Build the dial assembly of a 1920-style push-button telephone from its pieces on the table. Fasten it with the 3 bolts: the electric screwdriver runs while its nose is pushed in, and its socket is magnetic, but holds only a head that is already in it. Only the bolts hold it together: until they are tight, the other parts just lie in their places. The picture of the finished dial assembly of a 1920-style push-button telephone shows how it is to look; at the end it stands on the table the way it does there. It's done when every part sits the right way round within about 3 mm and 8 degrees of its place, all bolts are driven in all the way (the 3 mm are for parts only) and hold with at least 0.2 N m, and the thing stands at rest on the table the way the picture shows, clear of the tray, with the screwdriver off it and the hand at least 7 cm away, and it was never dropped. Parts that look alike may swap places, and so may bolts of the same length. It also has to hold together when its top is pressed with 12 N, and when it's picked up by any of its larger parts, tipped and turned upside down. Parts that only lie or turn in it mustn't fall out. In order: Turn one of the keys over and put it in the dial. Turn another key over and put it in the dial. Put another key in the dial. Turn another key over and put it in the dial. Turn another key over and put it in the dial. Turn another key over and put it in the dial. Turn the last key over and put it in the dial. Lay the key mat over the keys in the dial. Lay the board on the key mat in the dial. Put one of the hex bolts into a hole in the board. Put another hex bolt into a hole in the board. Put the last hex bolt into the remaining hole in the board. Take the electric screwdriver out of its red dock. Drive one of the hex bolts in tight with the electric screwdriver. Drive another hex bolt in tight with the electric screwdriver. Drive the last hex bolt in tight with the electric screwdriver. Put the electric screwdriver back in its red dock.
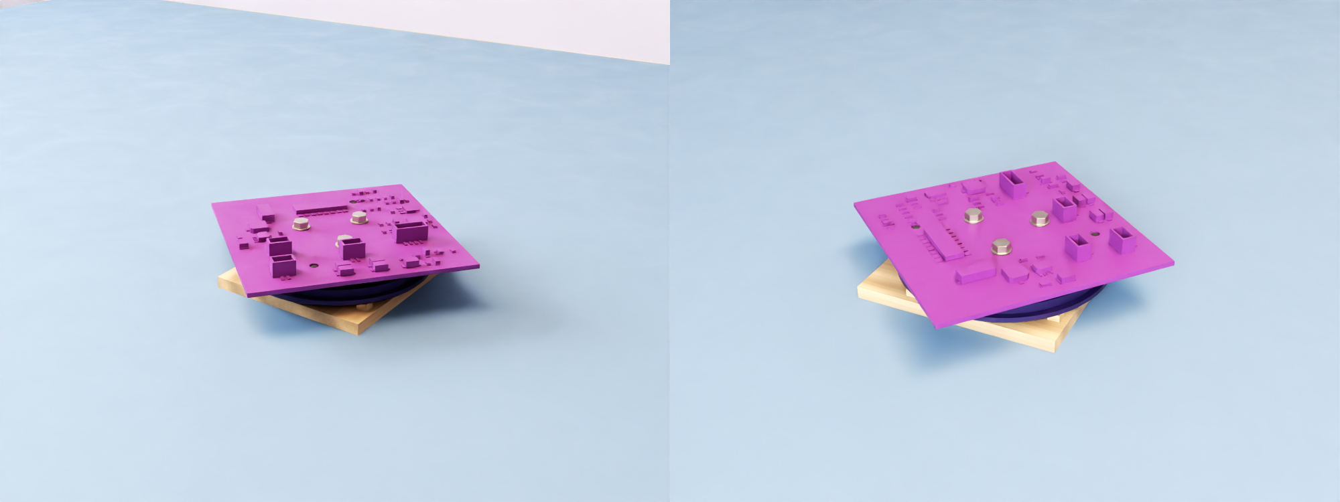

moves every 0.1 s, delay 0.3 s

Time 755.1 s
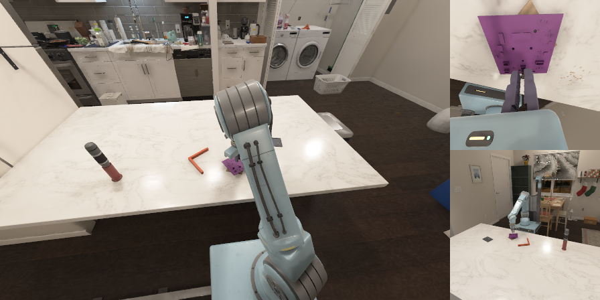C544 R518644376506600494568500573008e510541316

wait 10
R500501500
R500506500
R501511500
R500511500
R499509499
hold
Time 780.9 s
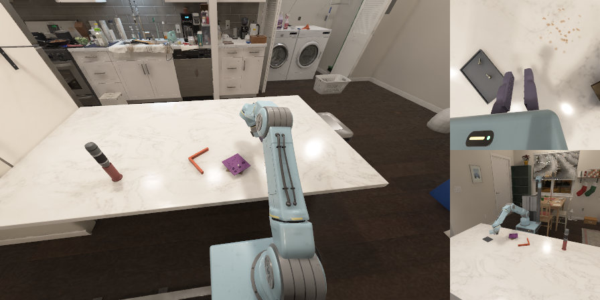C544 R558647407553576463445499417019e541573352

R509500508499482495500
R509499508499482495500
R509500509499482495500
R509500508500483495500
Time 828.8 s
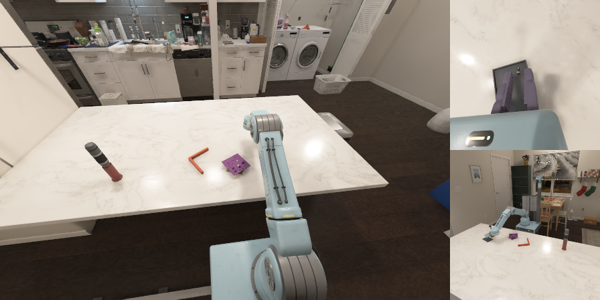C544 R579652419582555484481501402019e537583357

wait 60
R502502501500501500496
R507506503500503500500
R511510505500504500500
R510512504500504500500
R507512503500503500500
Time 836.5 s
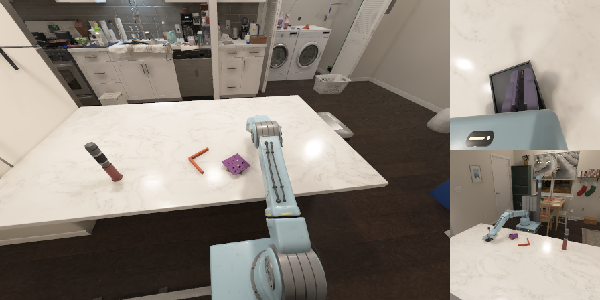C544 R583658421581554479475500403008e539592360

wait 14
R500494500
R499483500
R493474496501502503500e503478493
R481475488502503508500
R472482482504504512500
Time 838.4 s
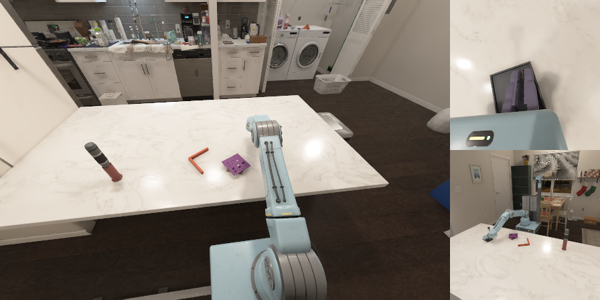C544 R583655421581554479475500403008e539589359

R465492478505506514500
R463497476505507515500
R462499475505506516500
R462500475506506516500
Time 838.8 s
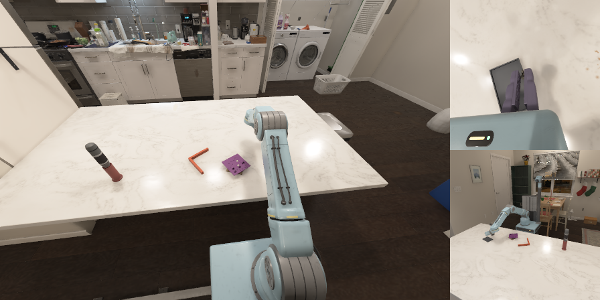C544 R572648413570568477469501405008e540575353

R463500476506507515500
R463499477507506515500
R462500477507506515500
R462500477507506515500
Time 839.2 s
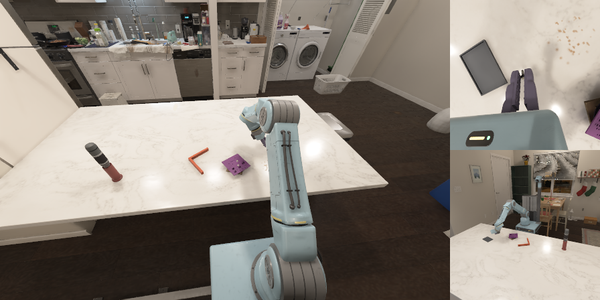C544 R555647402551583478460500408008e542562345

R462500477507506515500e510480480
R462498477508506515500
R461497478509506514500
R461497479509506514500
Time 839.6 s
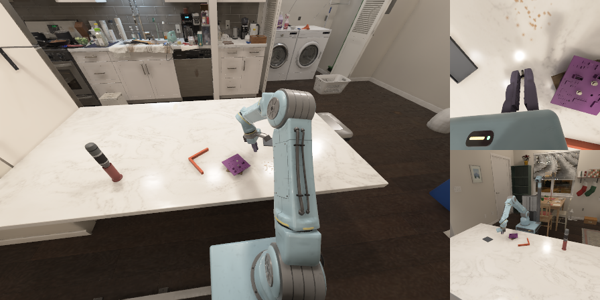C544 R539647392529594485452500412008e546551337

R462498478509506514500
R465499479508506514500
R464501479508506513500
R474506485507504509500
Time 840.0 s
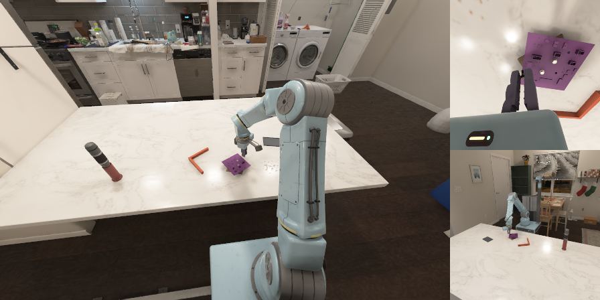C544 R522646382508600496444501417008e547543328

R487512493504502505500
R497512499
R500507500
hold
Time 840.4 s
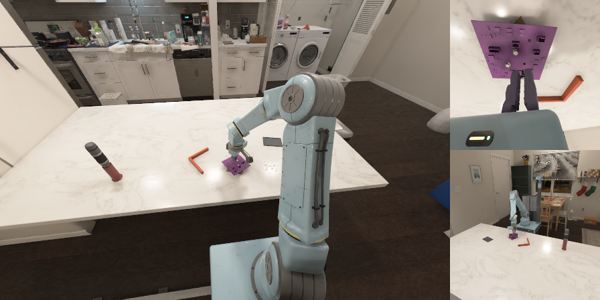C544 R511648375494600505439500421008e546540324

hold
hold
hold
hold
hold
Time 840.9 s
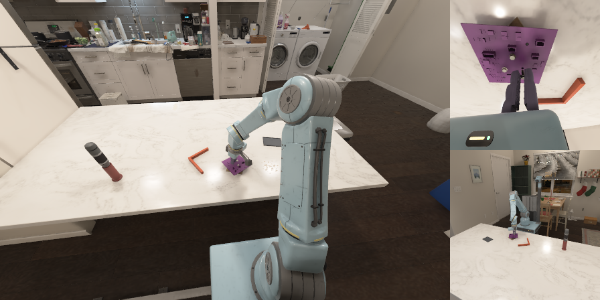C544 R511650375493600505439500421008e546541325

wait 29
R500501501499500500500
R499503501498500501500
R499505501497501501500
R499505501497501501500
R499504501
R500503500
R500502500
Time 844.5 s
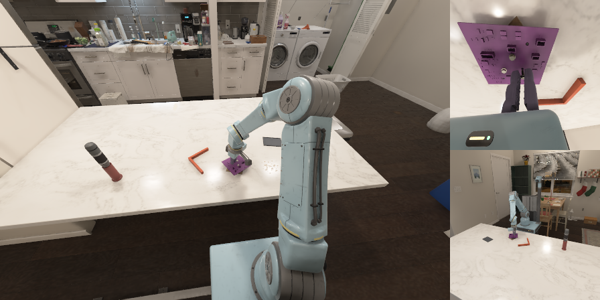C544 R510651376492600502439497421008e547543328

hold
R500500501501500501500
hold
R500500500502500503500
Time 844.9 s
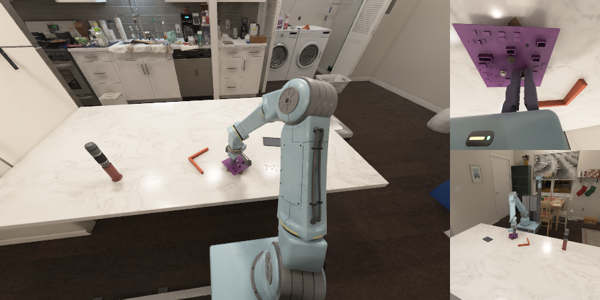C544 R510653376492600501439496421008e547543328

R500501500504500505500
R500501500504500505500
R500500500504500505500
R500500500504500506500
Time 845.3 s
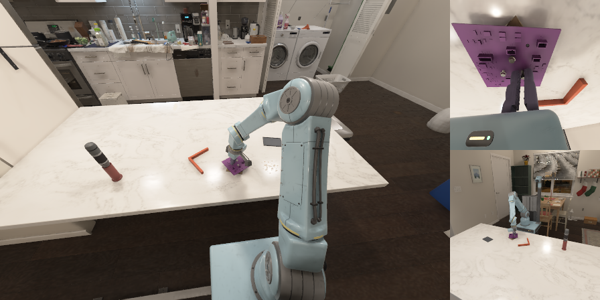C544 R510653376488599504439496421008e549543328

R501501500505500506500
R501501500505500506500
R501501499505500506500
R501501499503500505500
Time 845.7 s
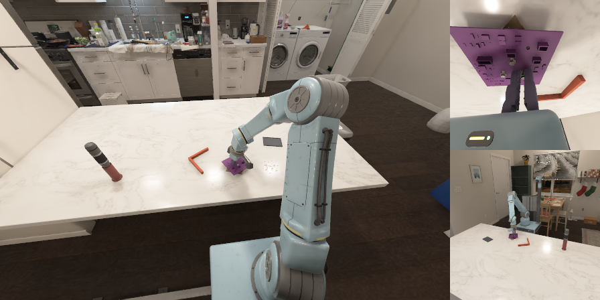C544 R510653376480597510439496421008e553542327

hold
R500500500
hold
hold
